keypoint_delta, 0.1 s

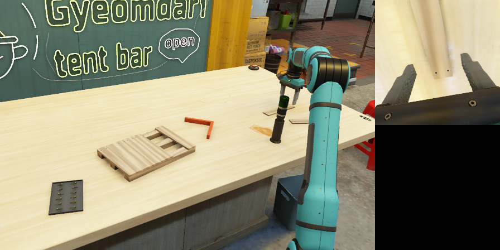R 557 675 1601, 1 100 0, -60 0 80, 70. Base. Camera 725, 3 47 88, 100 -7 0

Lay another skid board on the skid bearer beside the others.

R500502499487500520513499484 B500500500
